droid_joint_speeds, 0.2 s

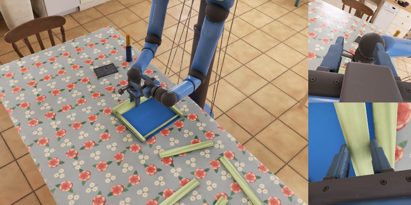R joints -35 21 76 0 -96 -149, 474 65 68, 1 0 -100, 8 -100 0, 39. L joints 21 13 100 87 -104 -58, 507 146 331, 14 -98 -13, -97 -16 18, 58. Torso joints 717. Base. Camera 1136 1106 1414, -41 -53 -74, -81 59 2

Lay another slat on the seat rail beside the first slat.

[0.00, 0.00, -0.15, 0.00, 0.15, 0.00, 0.73, 0.00, 0.00, 0.00, 0.00, 0.00, 0.00, 0.38, 0.000, 0.000, 0.000, 0.00]
